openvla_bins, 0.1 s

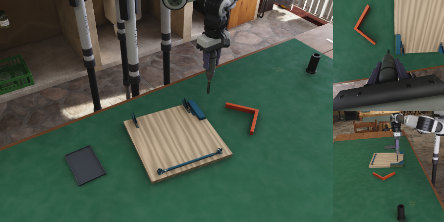R 163 -173 1203, 1 74 67, -84 37 -40, 35. Base. Camera 896, 0 -74 -67

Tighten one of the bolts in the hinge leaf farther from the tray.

115 134 124 129 134 135 0 128 128 128
